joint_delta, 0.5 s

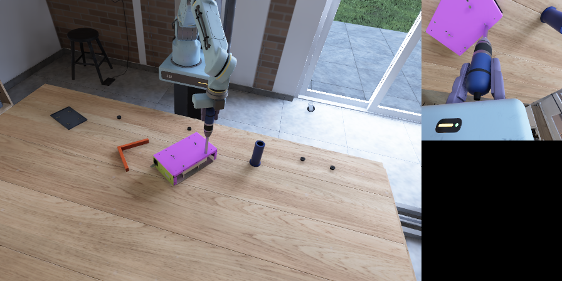R joints -23 46 10 75 -28 70 -15, 603 288 250, 1 -1 -100, -50 87 -2, 34. Torso joints 568. Base. Camera 1325 427 825, -71 -14 -69, -26 96 7

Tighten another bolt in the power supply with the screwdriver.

R502479498492498535494466
